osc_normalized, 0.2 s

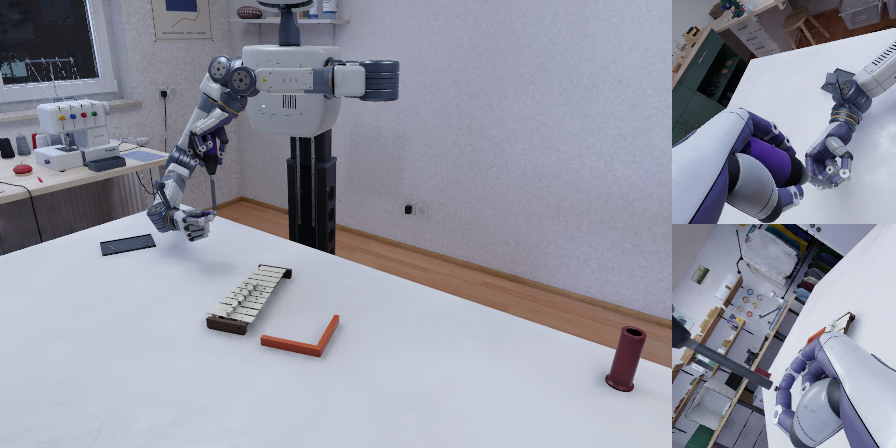R 498 -8 146, -34 93 17, 94 34 0, 0, tips 18 40 106, 19 52 108, 7 45 63, -10 43 56, -22 42 51. L 501 -16 298, 0 1 -100, -49 87 1, 27, tips 14 -23 124, 23 -65 125, 6 -65 125, -10 -44 56, -22 -42 51. Base. Camera 1510 713 617, -87 -33 -38, -36 93 1

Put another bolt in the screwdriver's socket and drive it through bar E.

[0.000, 0.000, 0.000, 0.000, 0.000, 0.000, 1.00, 0.000, 0.000, 0.000, 0.000, 0.000, 0.000, 0.000, 0.000, 0.000, 0.000, 0.000, 0.000, 0.000, 0.000, 0.000, 0.001, 0.001, -0.008, 0.000, 0.000, 0.000, 0.76, 0.000, 0.000, 0.000, 0.000, 0.000, 0.000, 0.000, 0.000, 0.000, 0.000, 0.000, 0.000, 0.000, 0.000, 0.000, 0.000, 0.000, 0.000]
